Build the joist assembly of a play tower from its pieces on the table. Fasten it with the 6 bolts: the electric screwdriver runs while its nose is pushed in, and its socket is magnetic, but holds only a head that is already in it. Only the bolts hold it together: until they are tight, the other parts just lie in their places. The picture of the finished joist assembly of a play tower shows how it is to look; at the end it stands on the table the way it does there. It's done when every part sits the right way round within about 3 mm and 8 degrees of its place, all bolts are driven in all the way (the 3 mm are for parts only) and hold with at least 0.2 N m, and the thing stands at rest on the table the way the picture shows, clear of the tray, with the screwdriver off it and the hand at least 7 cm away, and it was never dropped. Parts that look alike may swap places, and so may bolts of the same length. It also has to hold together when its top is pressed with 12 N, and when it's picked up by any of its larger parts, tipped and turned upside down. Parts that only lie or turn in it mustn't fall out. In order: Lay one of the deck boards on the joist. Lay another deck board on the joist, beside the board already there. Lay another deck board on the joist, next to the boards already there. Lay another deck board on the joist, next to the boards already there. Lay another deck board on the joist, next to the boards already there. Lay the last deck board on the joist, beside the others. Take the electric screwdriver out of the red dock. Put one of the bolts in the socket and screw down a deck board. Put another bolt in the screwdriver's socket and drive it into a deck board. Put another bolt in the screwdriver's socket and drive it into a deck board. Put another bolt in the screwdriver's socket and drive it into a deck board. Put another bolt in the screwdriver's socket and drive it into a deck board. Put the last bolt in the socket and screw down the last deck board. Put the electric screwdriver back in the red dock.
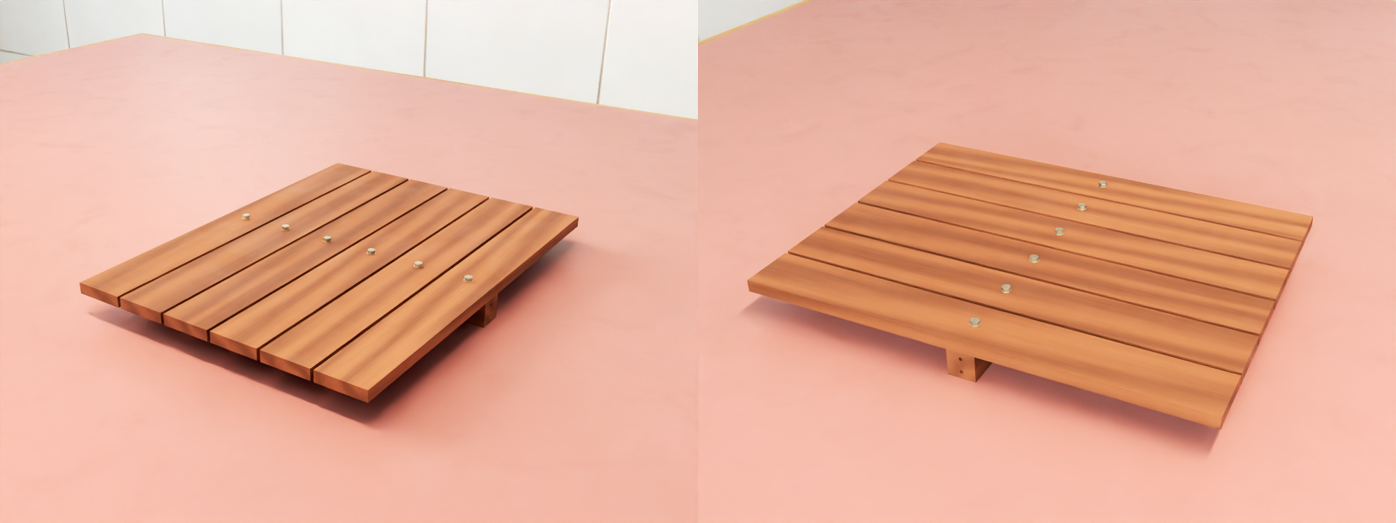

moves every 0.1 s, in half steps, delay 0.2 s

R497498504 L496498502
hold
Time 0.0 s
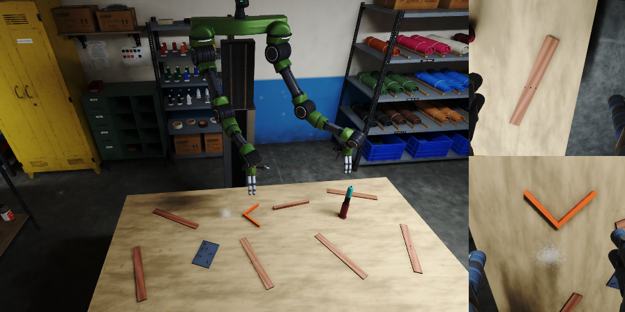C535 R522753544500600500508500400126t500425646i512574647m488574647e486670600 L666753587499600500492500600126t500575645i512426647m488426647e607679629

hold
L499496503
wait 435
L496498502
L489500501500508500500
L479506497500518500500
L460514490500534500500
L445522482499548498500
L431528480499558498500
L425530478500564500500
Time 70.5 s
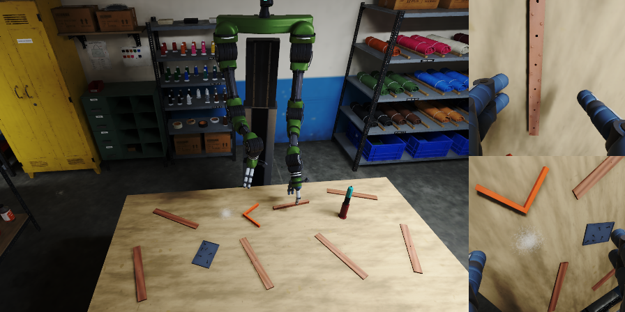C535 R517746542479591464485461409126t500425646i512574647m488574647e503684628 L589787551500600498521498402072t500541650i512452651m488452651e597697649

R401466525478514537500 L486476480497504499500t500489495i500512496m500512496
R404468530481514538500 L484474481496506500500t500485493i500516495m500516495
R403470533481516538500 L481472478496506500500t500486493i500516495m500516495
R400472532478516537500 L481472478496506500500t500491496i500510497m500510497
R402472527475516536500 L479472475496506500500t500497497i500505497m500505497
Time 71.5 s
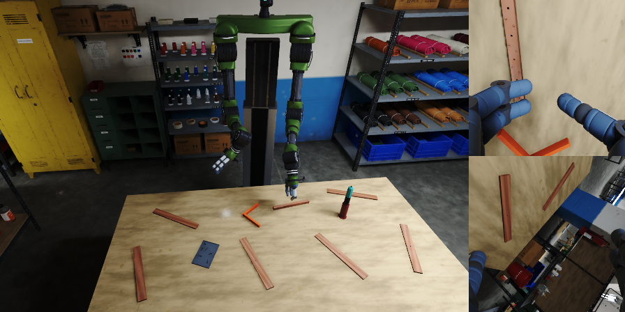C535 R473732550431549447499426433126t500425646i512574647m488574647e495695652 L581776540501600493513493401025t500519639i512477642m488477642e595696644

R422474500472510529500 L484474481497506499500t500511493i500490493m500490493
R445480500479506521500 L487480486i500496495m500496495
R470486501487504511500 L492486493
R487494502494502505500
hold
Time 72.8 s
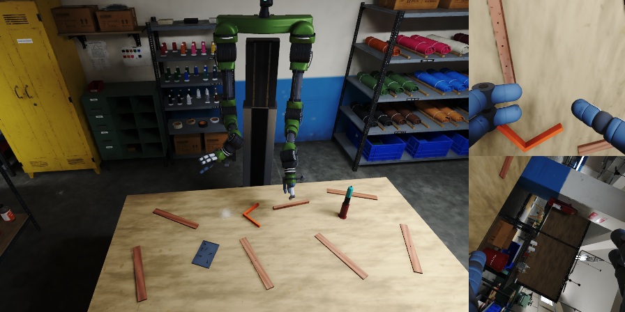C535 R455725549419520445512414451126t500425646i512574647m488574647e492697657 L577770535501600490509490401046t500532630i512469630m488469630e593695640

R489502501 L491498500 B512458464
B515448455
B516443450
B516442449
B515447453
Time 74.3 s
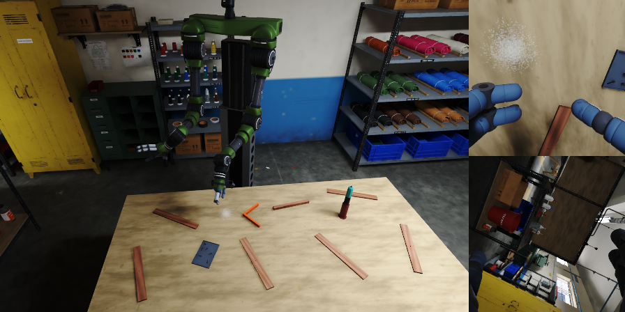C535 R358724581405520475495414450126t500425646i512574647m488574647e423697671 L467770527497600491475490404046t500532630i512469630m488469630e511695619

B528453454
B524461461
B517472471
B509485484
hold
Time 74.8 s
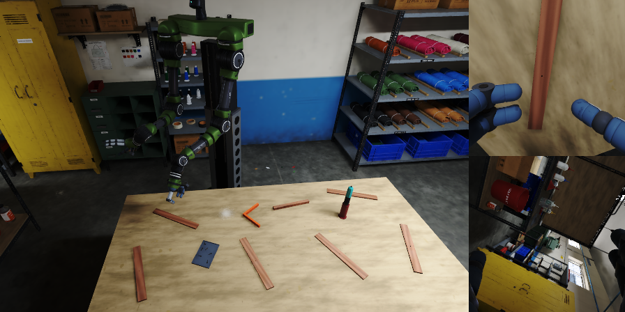C535 R313726601403521490486414451126t500425646i512574647m488574647e399697679 L413770531497600491460490409046t500532630i512469630m488469630e480695616

hold
hold
hold
hold
hold
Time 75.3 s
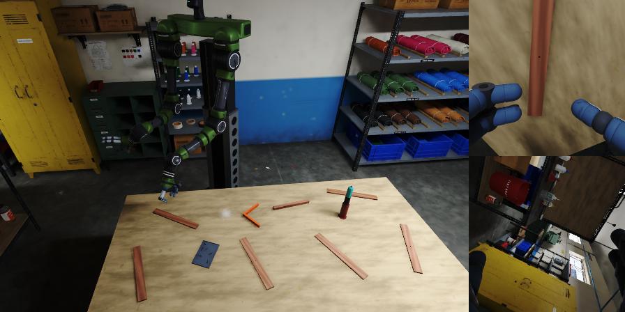C535 R309725605402520493486414452126t500425646i512574647m488574647e394697681 L407770533496600491458490410046t500532630i512469630m488469630e473695615

hold
hold
hold
hold
hold
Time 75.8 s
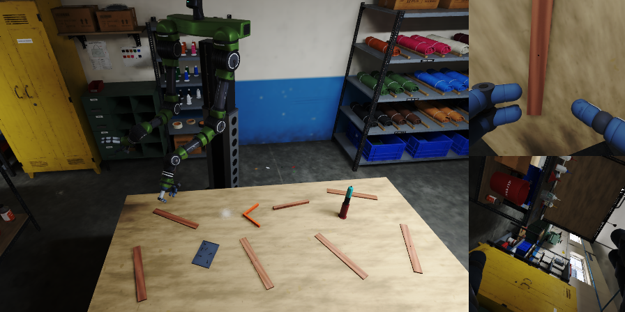C535 R308725605402520493486414452126t500425646i512574647m488574647e394697681 L406770533496600491458490410046t500532630i512469630m488469630e473695615

hold
hold
hold
L501500502
R504508503e499510498 L501508502e499508498
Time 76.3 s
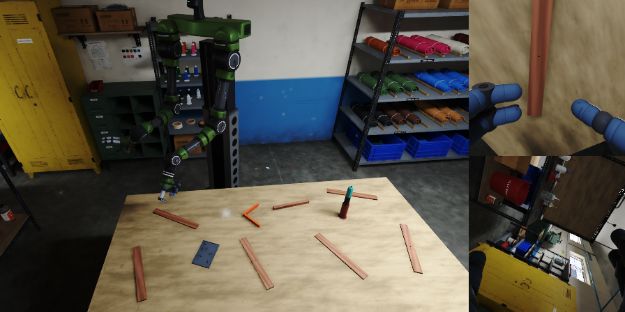C535 R308725605402520493486414452126t500425646i512574647m488574647e394697681 L406770533496600491458490410046t500532630i512469630m488469630e473695615

R504522503e499524498 L503522501e499524498
R501542502e499544498 L501540502e499544498
R500556500e498558496 L501556502e499560498
R500568500e498570496 L501568502e499570498
R501574502e499578498 L501574502e499578498
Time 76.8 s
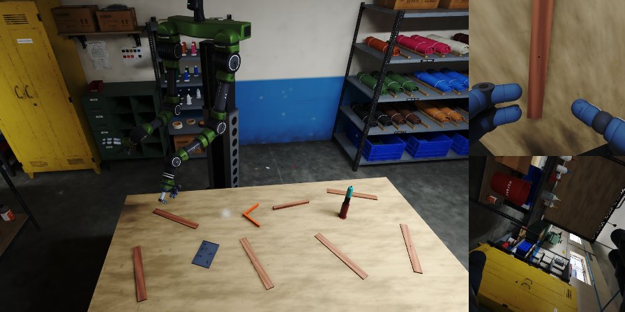C535 R308729605402520493486414452126t500425646i512574647m488574647e394700681 L406774533496600491458490410046t500532630i512469630m488469630e473698615

R501574502e499584498 L501574502e499584498
R502570504e499586498 L501570502e500586500
R501560502e499582498 L500558500e500584500
R501544502e499572498 L500544500e501574502
R501524502e498554496 L500526500e501556502
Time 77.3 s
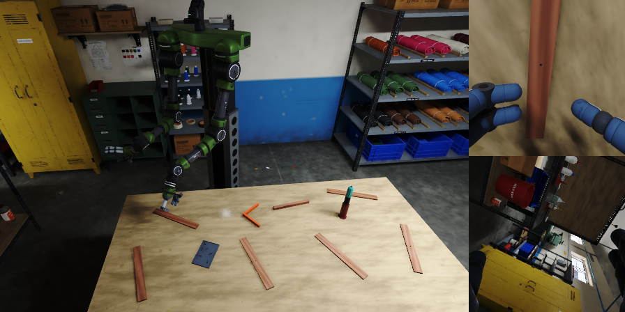C535 R308744605402520492486414452126t500425646i512574647m488574647e394713681 L406789533496599491458490410046t500532630i512469630m488469630e473710615

hold
hold
hold
hold
hold
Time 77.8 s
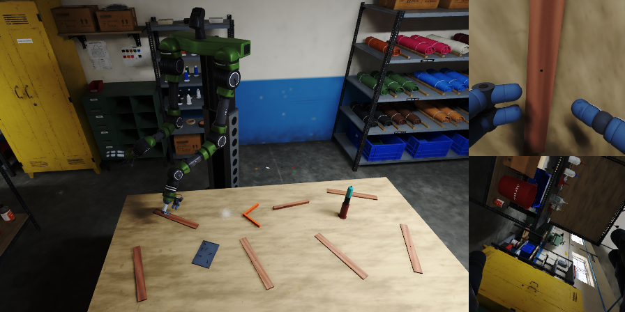C535 R308750605402520493486414452126t500425646i512574647m488574647e394722681 L406795532496600491458490410046t500532630i512469630m488469630e473720615

hold
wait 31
L500506504
L495522507
L490542511500502500500
L484560517
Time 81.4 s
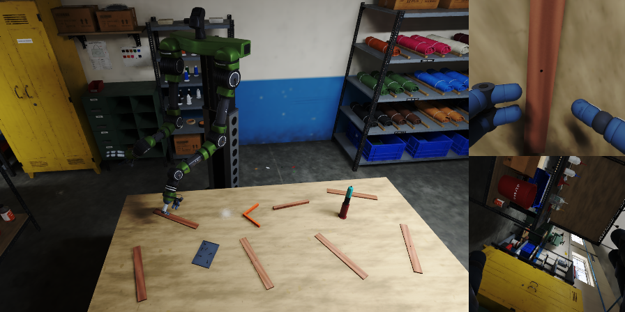C535 R308750605402520493486414452126t500425646i512574647m488574647e394722681 L406796533496600491458490410046t500532630i512469630m488469630e473720615

L485564516
L491554513
L497538508
L499524503
L501514502
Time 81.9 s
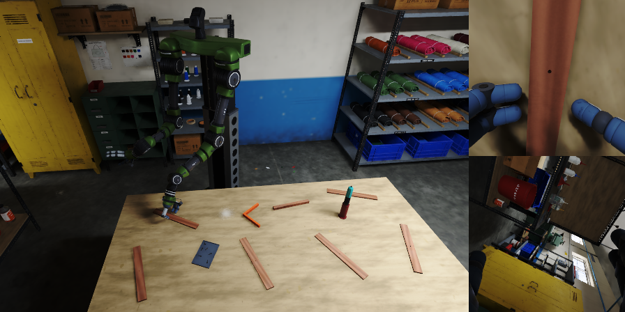C535 R308750605402520493486414452126t500425646i512574647m488574647e394722681 L403807535497600491457491410046t500532630i512469630m488469630e469718612

Li500500501m500500501
L503510501t500495500i500504502m500504502
hold
Lt500495500
L502508499498500501500t500500499i500504502m500504502
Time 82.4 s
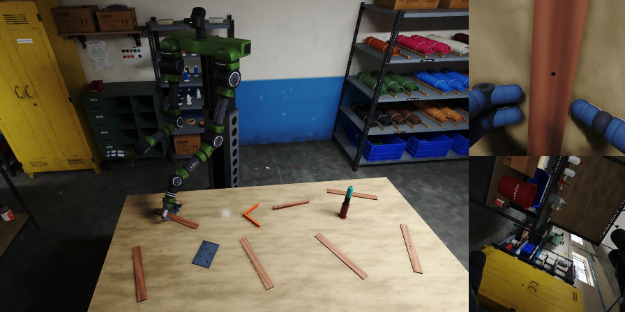C535 R308750606402520493486414452126t500425646i512574647m488574647e394722681 L403810536496600492457491410044t500531630i512470629m488470629e468718611

Lt500501500
Li500504502m500504502
Li500504501m500504501
hold
Li500504501m500504501
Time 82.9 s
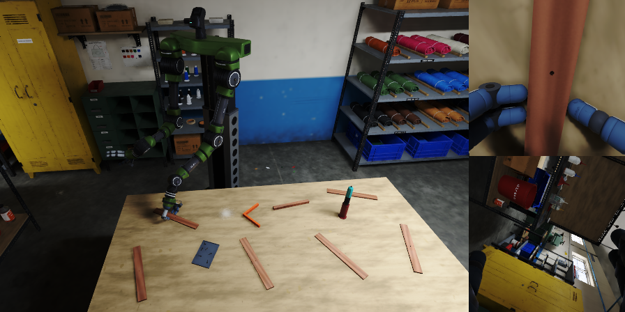C535 R308750606402520493486414452126t500425646i512574647m488574647e394722680 L403810536496600492457491410037t500528630i512475629m488475629e468718611

Lm500499502
Lt500499499i500499501
Lt500492497i500502500m500503500
Lt500486493i500507498m500508498
L504508500t500482490i500512496m500512496
Lt500485492m500512496
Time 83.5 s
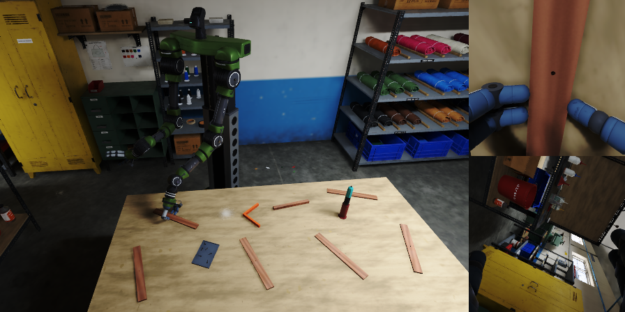C535 R308750606402520493486414452126t500425646i512574647m488574647e394722680 L403810536496600492457491410032t500525628i512477629m488476629e468718611

Lt500489496m500512497
hold
R502500499 Lt500488495i500512496m500512496
hold
hold
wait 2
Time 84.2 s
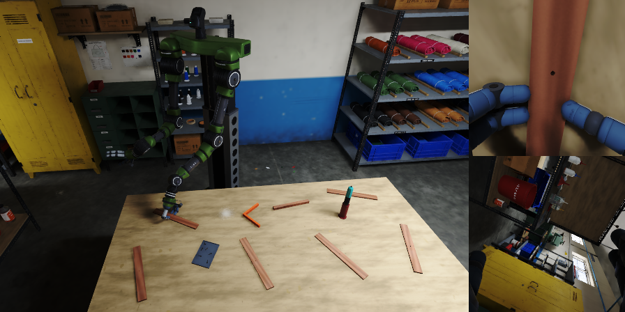C535 R308750606402520493486414452126t500425646i512574647m488574647e394722680 L403810536496599491457490410027t500522626i512477629m488477629e468718611

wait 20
R508498494499496503500 L504502500
R524498484499488507500 L504490500
R545496469501476515500 L504468498
R569494454501464521500 L502440499t500486493i500512496m500512496
R586490443500454529500 L499414503501498502500t500485492
R597486438499448531500 L500398504504496503500
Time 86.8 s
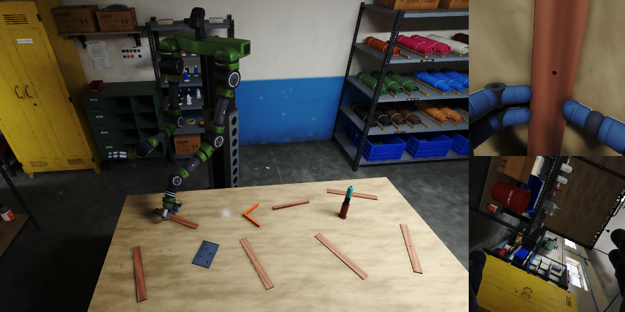C535 R313750601402515484494413451126t500425646i512574647m488574647e395722682 L403807535496600491457490410027t500523627i512479629m488479629e469718612

R597486438498448534500 L499390503509492505500
R590488437499448531500 L497386499515486508500
R586492434499450531500 L495390498522482509500
R588490434499448531500 L494394496525480510500t500484491
R589490435499448531500 L492394497527480509500
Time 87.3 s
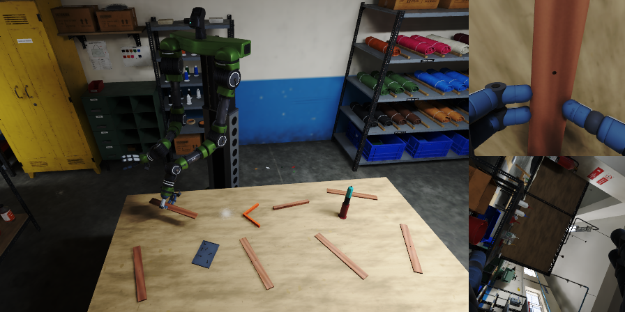C535 R332747587414494450532416456126t500425646i512574647m488574647e400724691 L403785535492600496463494407027t500523627i512479630m488479630e473720616

R585490437500450529500 L493390499529480510500
R583488436500452529500 L491388500531484510500
R583488436501450530500 L491392500530486508500
R585488437499450531500 L488396499532490507500
R584492440499450529500 L488398499533492504500
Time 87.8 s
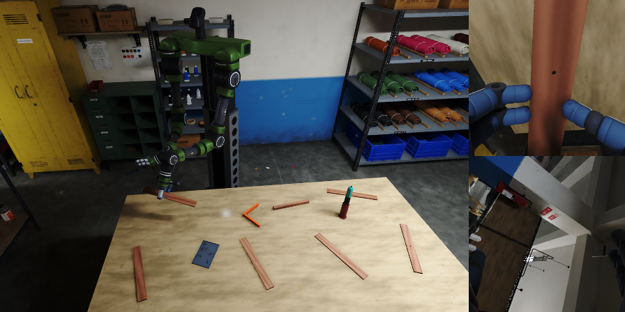C535 R353744570444476420566429475126t500425646i512574647m488574647e401724694 L400760535483597517477513404027t500522627i512478630m488479630e469717608

R584490440499450529500 L490396498535494503500
R585490437501450530500 L493394499538496500500
R583488436501450530500 L496396500540500496500
R578488436500452529500 L496402500541502494500
R566490444500460524500 L495418498537502494500
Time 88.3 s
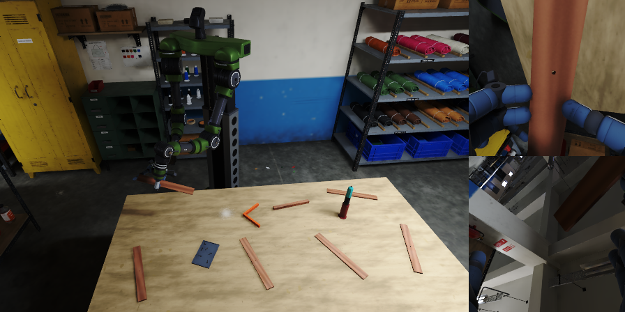C535 R373742556483468407584446504126t500425646i512574647m488574647e401724691 L398737535480589541481537409027t500522627i512478630m488479630e462709595

R551492458500468518500 L495436498529502495500
R533494476501480511500 L497458499518502496500
R515494490501490506500
R506496499
hold
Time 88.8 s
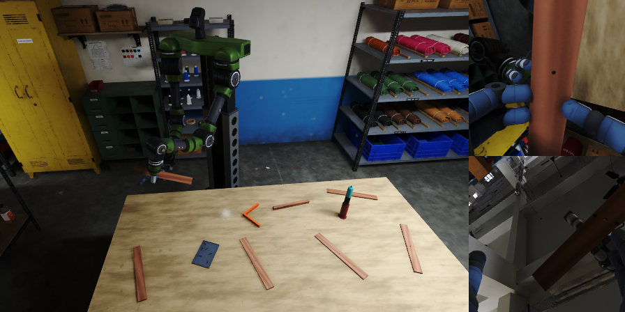C535 R383741547507468406587456522126t500425646i512574647m488574647e401723685 L397725535484580557481555418027t500522627i512478630m488479630e456701585

hold
hold
hold
Lm500511496
hold
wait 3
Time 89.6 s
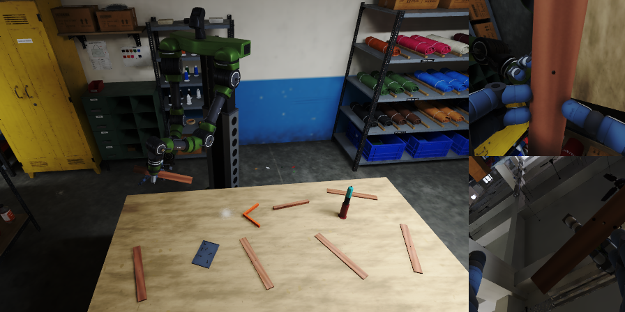C535 R384741547508468406588457522126t500425646i512574647m488574647e400723685 L397725535484580558481555419027t500522627i512478630m488478630e456701584

hold
hold
hold
hold
hold
hold
hold
hold
hold
hold
hold
hold
hold
hold
hold
Lt500484490
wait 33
Lm500511497
hold
hold
Lm500511496
hold
hold
hold
hold
hold
hold
hold
hold
hold
Li500511496
hold
hold
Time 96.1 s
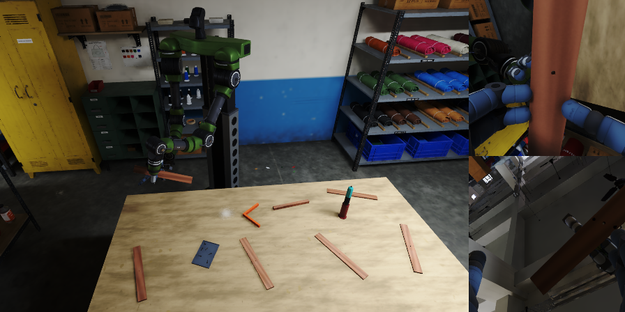C535 R384741547508468406588457522126t500425646i512574647m488574647e400723685 L397725535484580558481555419027t500522627i512478630m488478630e456701584

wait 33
Lm500511495
hold
hold
hold
hold
hold
hold
hold
hold
hold
hold
hold
hold
hold
hold
hold
L503500501501496502500
L505504502504488503500
L512510501509474505500
L521516501512458507500
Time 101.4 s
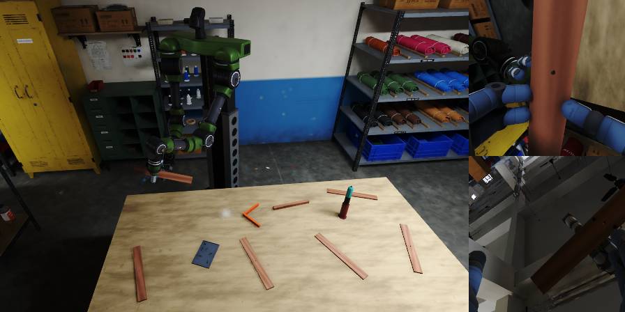C535 R383741547508468406588457522126t500425646i512574647m488574647e400723685 L397725535482580558483556419027t500522627i512478630m488478630e457701584

L529522500515448508500
L533524500518442509500
L533524500520442510500
L532524498520440510500
L533524495521440508500
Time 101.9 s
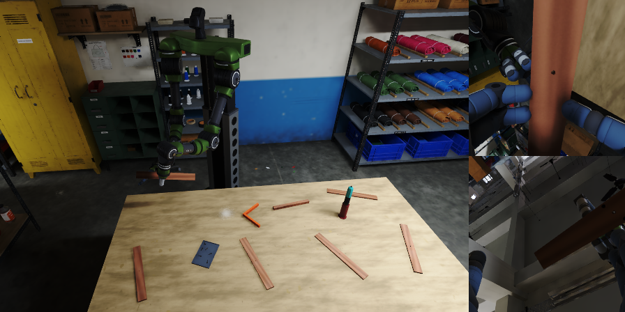C535 R384740547508468406588457522126t500425646i512574647m488574647e400723685 L402729535460572556506563423027t500522627i512478630m488478630e463706587

L531522496521442508500
L533522495523442507500
L533524495521444508500
L535524494523444507500
L535524494523446507500
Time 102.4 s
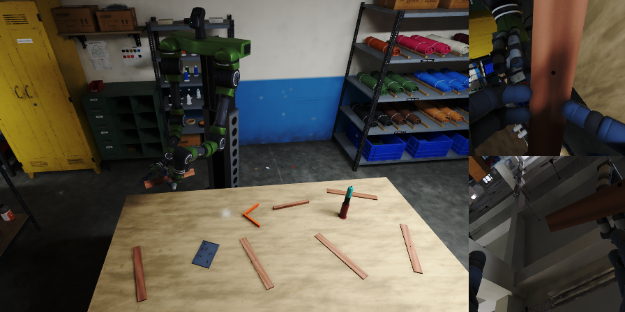C535 R384741547508468406588457522126t500425646i512574647m488574647e400723685 L408734533433561543532576443027t500522627i512478630m488479630e473712594

L536522492523444507500
L540524490526442508500
L541526489526442508500
L542526491528444507500
L540524492525446506500
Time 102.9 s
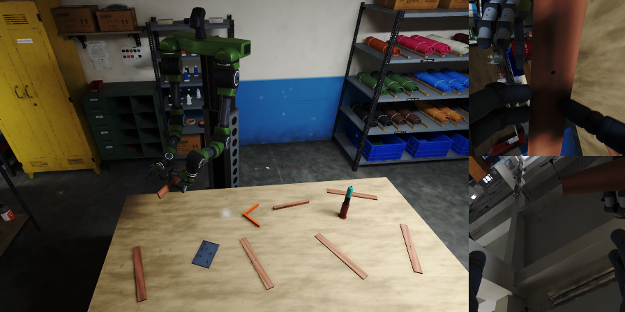C535 R384741547508468406588457522126t500425646i512574647m488574647e400723685 L415739530416551520546585475027t500522627i512478630m488479630e480717602

L540524492527446505500
L541524494527444505500
L544526495527444505500
L547528495527442505500
L549528496529444506500
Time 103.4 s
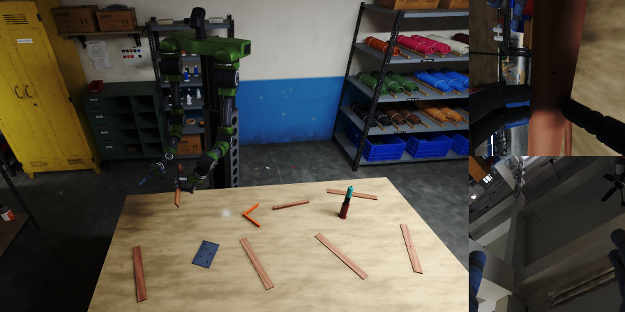C535 R384741547508468406588457522126t500425646i512574647m488574647e400723685 L425746527412546491544588516027t500522627i512478630m488479630e486721612

L548528499529446506500
L549528496529448504500
L546526498526452503500
L537520498520462504500
L525512501512474503500
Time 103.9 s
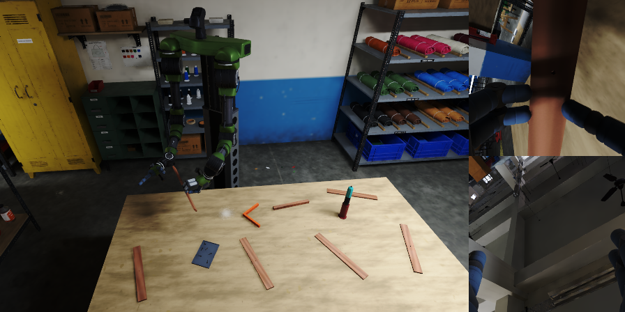C535 R384740547508468406588457522126t500425646i512574647m488574647e400723685 L435751525418547468530583547027t500522627i512478630m488479630e489723619

L513504500507486501500
hold
hold
hold
hold
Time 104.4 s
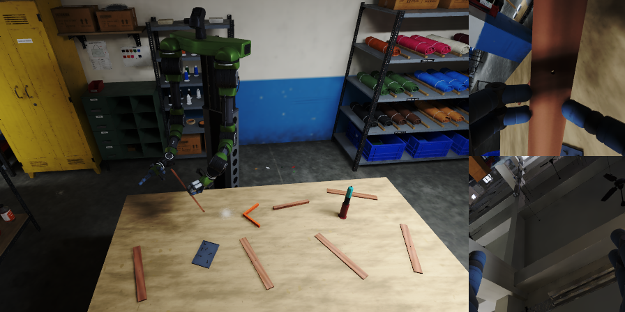C535 R384741547508468406588457522126t500425646i512574647m488574647e400723685 L439754524423549459521579557027t500522627i512478630m488479630e490723622

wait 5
L509504505504492503500
L520510504510482502500
L537520507518468505500
L549526505525456506500
L557532508529450506500
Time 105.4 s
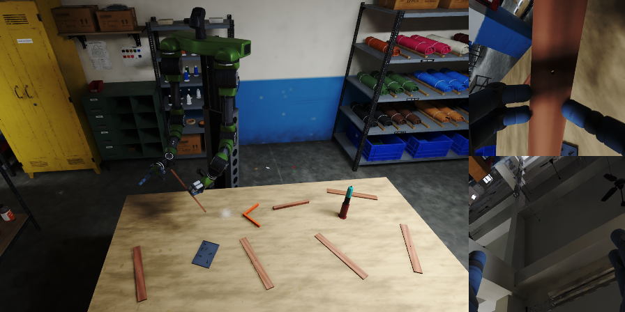C535 R384741547508468406588457522126t500425646i512574647m488574647e400723685 L442756525426551455515577563027t500522627i512478630m488479630e491723624

L558534510531446505500
L556532511531446505500
L555530514531448505500
L555530514533448504500
L555532518534446506500
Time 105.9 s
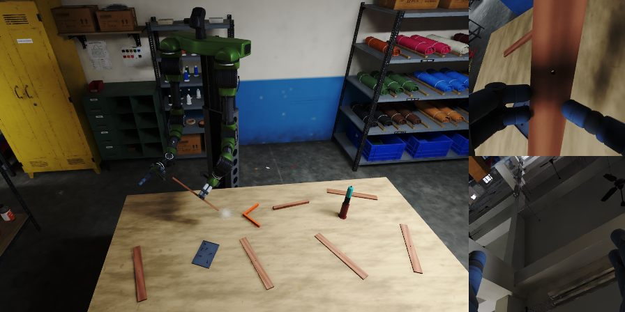C535 R384741547508468406588457522126t500425646i512574647m488574647e400723685 L453762526443559443487562577027t500522627i512478630m488479630e491724630

L554534521534446506500
L552534522534448506500
L550534525534450506500
L548534526534450506500
L547534529536450505500
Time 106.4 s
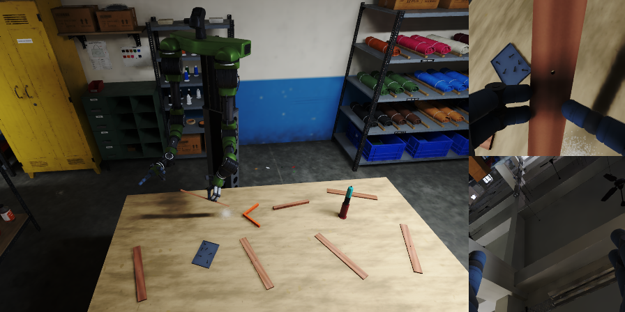C535 R384740547508468406588457522126t500425646i512574647m488574647e400723685 L465770529463572441453540579027t500522627i512478630m488479630e492724634

L548534530536448505500
L546534531537448507500
L546532531537448507500
L544530532537450507500
L542526533535452508500
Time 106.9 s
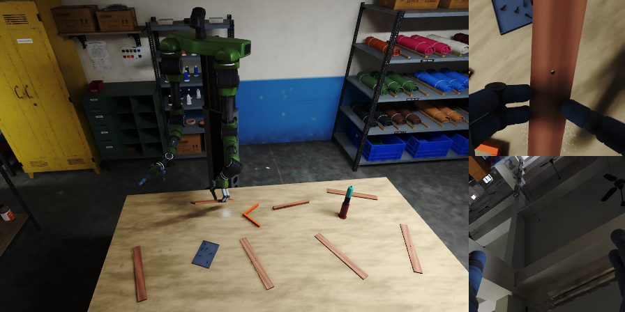C535 R384741547508468406588457522126t500425646i512574647m488574647e400723685 L476778535481586452424518563027t500522627i512478630m488479630e492724637

L539526535537452509500
L538524537537450509500
L535522536540450510500
L533522537537452509500
L529522537538454511500
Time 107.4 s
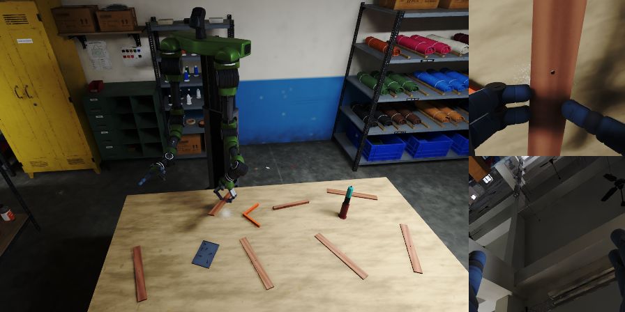C535 R384741547508468406588457522126t500425646i512574647m488574647e400723685 L485785542489596472406499533027t500522627i512478630m488479630e491724637

L526520536536456510500
L519516531530462508500
L516510524523472507500
L509504514515484504500
L503500507
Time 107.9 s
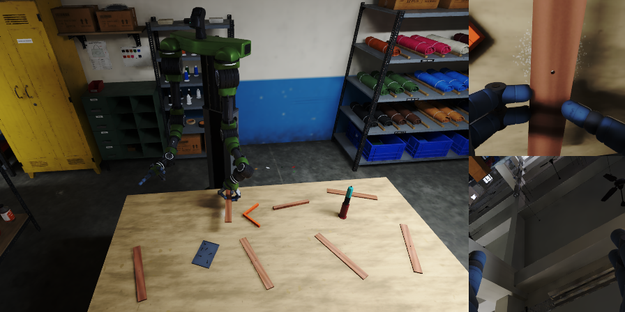C535 R384741547508468406588457522126t500425646i512574647m488574647e400723685 L491789550488599495401488499027t500522627i512478630m488479630e492724635

hold
hold
hold
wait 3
L501498502 B499501501
B495507503
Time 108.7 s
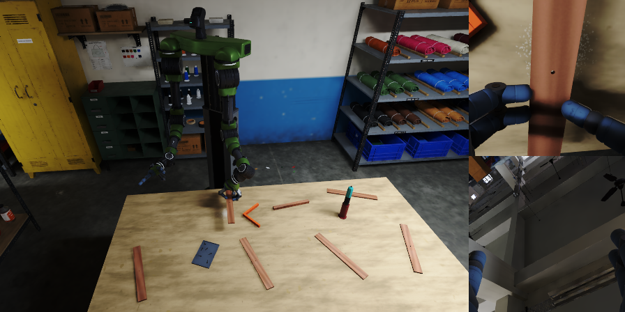C535 R384740547508468406588457522126t500425646i512574647m488574647e400723685 L492790551487599500401487493027t500522627i512478630m488479630e492724635

B489517506
B482527509
B476535513
B471543516
B467549518
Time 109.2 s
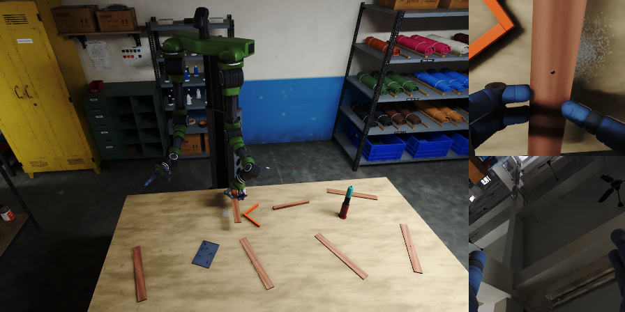C535 R395741545510468406587457524126t500425646i512574647m488574647e408723684 L503790552487599499401487492027t500522627i512478630m488479630e500724635

B463553520
B462555521
B462556521
B463554520
B464551519
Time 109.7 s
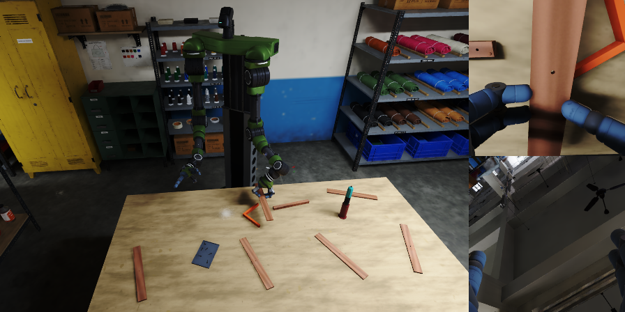C535 R439740541517468407585457530126t500425646i512574647m488574647e439723681 L546790556487599498402487485027t500522627i512478630m488479630e534724638

B468546518
B473540515
B479532512
B485523509
B491512505
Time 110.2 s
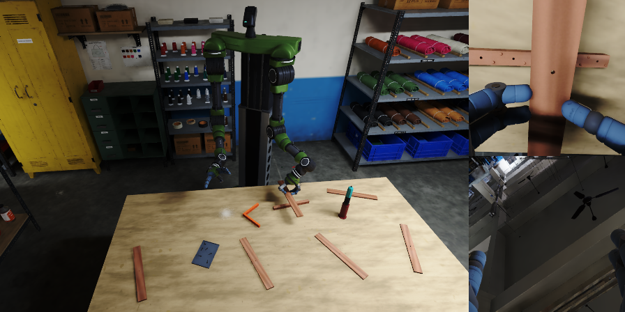C535 R478740540523468408583457535126t500425646i512574647m488574647e471723679 L584790562487599497403486478027t500522627i512478630m488479630e568724644

hold
hold
hold
hold
L505500502
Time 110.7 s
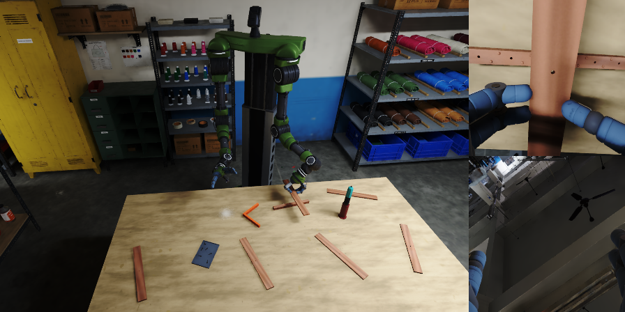C535 R484741541524468408583457536126t500425646i512574647m488574647e478723680 L590790563487599497404487477027t500522627i512478630m488479630e577724646

hold
hold
hold
hold
hold
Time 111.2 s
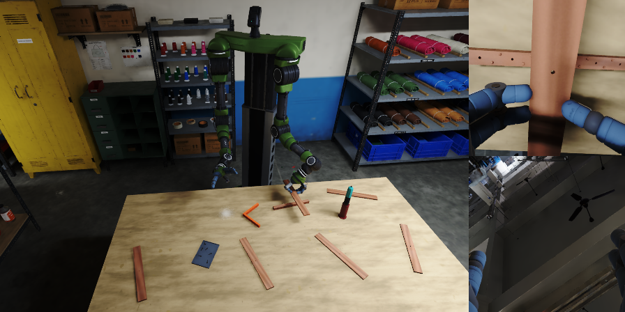C535 R485740541524468408583457536126t500425646i512574647m488574647e478723680 L591790563487599497404487477027t500522627i512478630m488479630e577724645

hold
hold
hold
hold
hold
